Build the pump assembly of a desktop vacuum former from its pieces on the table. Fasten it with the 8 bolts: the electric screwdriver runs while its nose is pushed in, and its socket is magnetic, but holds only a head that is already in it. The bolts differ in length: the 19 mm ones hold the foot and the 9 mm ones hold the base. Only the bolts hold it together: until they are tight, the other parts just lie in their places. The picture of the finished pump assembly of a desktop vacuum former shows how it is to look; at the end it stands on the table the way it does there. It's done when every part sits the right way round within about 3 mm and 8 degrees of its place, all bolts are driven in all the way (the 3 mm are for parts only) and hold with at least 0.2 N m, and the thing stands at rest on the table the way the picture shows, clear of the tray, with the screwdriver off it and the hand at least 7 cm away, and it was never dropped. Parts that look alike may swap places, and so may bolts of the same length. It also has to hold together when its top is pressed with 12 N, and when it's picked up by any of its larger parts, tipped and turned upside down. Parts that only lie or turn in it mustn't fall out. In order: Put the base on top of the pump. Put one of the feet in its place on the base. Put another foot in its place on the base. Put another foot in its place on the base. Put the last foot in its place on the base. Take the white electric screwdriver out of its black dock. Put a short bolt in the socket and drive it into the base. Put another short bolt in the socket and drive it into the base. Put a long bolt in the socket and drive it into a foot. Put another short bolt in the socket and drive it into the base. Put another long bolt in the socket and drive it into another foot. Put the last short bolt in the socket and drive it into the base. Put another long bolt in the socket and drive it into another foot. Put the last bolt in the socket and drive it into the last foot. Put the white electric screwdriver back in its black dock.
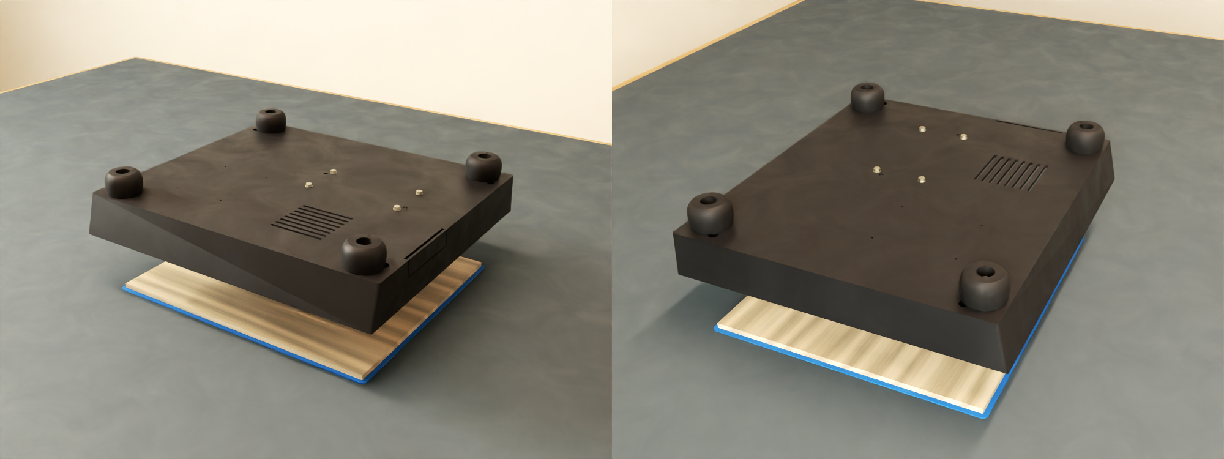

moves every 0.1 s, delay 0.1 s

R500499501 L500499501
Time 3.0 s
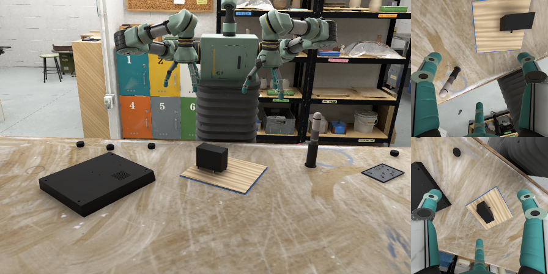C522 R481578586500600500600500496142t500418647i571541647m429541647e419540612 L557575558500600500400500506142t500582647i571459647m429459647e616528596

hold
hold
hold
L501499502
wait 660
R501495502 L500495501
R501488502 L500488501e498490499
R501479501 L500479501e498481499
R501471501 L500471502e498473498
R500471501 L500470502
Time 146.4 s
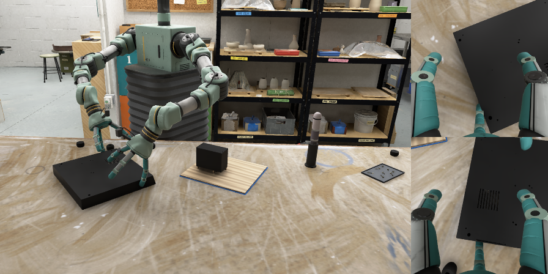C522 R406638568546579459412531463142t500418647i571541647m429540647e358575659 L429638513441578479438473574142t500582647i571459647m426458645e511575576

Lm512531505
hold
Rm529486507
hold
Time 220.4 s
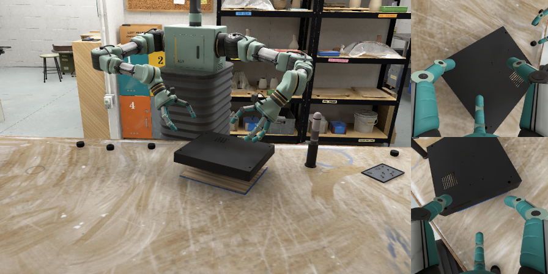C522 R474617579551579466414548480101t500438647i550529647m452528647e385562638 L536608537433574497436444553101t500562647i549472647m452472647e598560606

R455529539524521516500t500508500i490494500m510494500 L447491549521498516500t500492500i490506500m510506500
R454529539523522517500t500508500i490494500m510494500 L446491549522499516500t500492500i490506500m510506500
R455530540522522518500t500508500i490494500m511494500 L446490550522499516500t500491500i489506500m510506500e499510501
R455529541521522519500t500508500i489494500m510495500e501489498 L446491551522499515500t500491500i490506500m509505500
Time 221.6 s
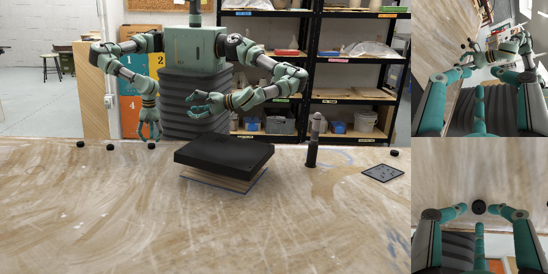C522 R440646608501600500411501547044t500467646i524514646m476514645e383557639 L485600583408522532474404492041t500532646i523487645m477487645e595575607

Rm497502501 L454494545519503511500i503498501m497498501
L462495537515503509500
L472496527512502507500
L482496517
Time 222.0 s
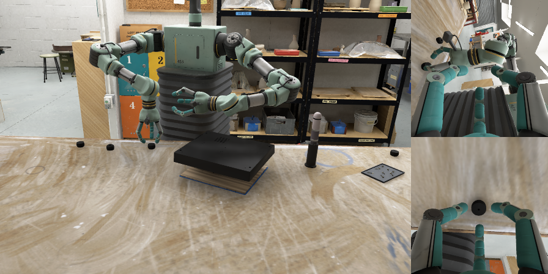C522 R440646608500600500412501547050t500467647i529517646m472517646e383558639 L471598597407504538485405473050t500533647i528484647m472484647e588585606

hold
hold
hold
hold
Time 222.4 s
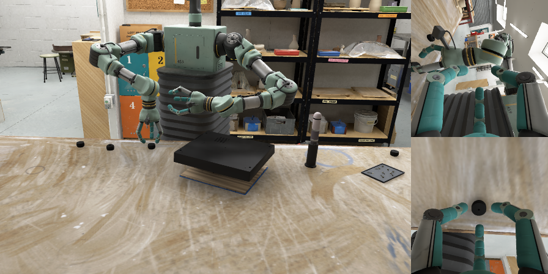C522 R440646608500600500411501547050t500467647i529517646m471517646e383558639 L468597600408500538487406469050t500533647i528484647m472484647e586588606

R499499501
L500499502500500500500
hold
hold
hold
L499499501
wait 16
R500501502
R500505502
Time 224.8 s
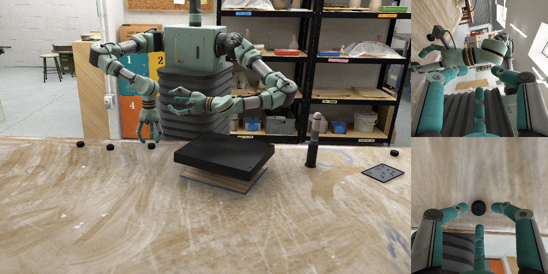C522 R440646608500600500411501547050t500467647i529517646m471517646e383558639 L468597600408500538487406469050t500533647i528484647m472484647e586589606

R501510502
R501515501
R501517501
R500515501500500500500
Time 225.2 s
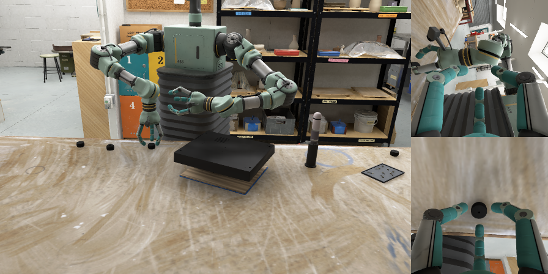C522 R440650608500600500411500547050t500467647i529517646m471517646e384560639 L468597600408500538487406469050t500533647i528484647m472484647e586589606

R500511502
hold
hold
Rt500501500
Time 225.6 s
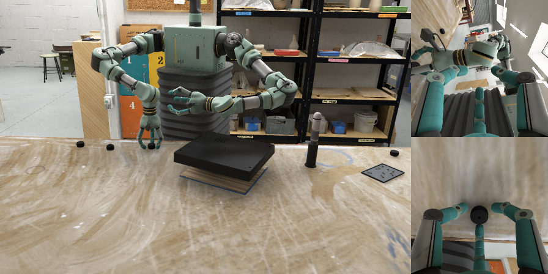C522 R441653608500600500412500547050t500467647i529517646m471517646e385563639 L468597600408500538487406469050t500533647i528484647m472484647e586589606

Rt500506500i496498500m504498500
hold
Rt500506500i496498500m504497500
Rt500506500i496498500m504497500
Rt500506500i496498500m504497500
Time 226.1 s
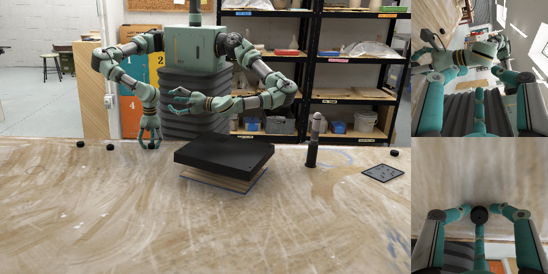C522 R441654608500600500411500547042t500472647i526515646m474515646e385563639 L468597600408500538487406469050t500533647i528484647m472484647e586589606

Rt500506500i496498500m504498500
Rt500506500i496498500m504498500
Rt500501500i501500500m502499500
Rt500506497i493495497m508496497
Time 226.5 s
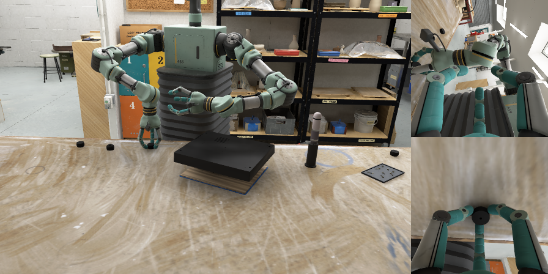C522 R441654608500600500411500547032t500479647i522513647m478513647e385563639 L468597600408500538487406469050t500533647i528484647m472484647e586589606

Rt500512494i486491493m515491493
Rt500516492i480488490m519489489
Rm518489490
R500497501t500514493i482489491
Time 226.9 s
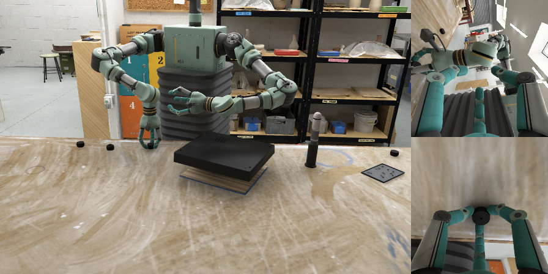C522 R441654608500600500411500547029t500480646i521512646m480512646e385563639 L468597600408500538487406469050t500533647i528484647m472484647e586589606

R500493501
R500486501
R499478501i481490491
R499476501
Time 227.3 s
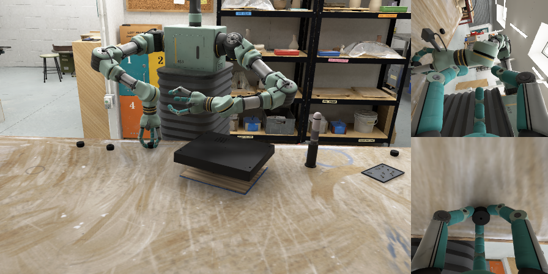C522 R441652608500600500411500547029t500481646i521512646m480512646e384562639 L468597600408500538487406469050t500533647i528484647m472484647e586589606

R500479501
R500485501
hold
hold
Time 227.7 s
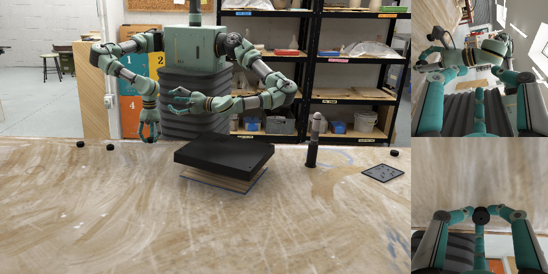C522 R441646608500600500411500546029t500481646i521513646m480512646e384558639 L468597600408500538487406469050t500533647i528484647m472484647e586589606

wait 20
Rt500513494
hold
hold
Rm518490491
hold
hold
hold
hold
hold
hold
Ri481490490
hold
hold
